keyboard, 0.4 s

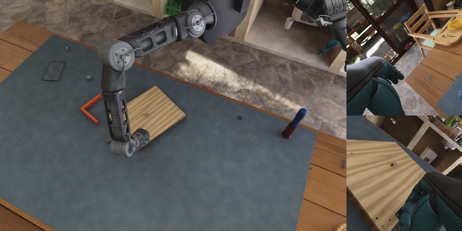R -151 1118 570, 4 100 7, 49 -8 87, 0, tips 18 38 106, 19 55 107, 6 45 64, -10 43 57. L 625 756 744, 0 100 0, -70 0 71, 96, tips 15 12 123, 21 -106 124, 4 -106 125, -13 -107 122. Base. Camera 1172, 0 84 54, 100 0 0

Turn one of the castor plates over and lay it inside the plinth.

R> a4 f1 s2 k1 e1
